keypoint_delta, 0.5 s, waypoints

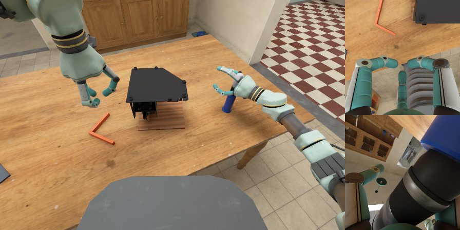R 219 445 592, -69 0 72, -72 1 -69, 90, tips 0 -53 147, 46 26 147, -46 27 147. L -205 321 325, 0 100 -1, 84 0 54, 23, tips 0 20 132, 17 -10 132, -17 -10 133. Base. Camera 624, 0 77 63, 100 0 0

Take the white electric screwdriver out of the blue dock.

R500500500460501462540500539t500538497i431460430m569460431 L500500500504500503496500498i500500500m500500500 B500500500
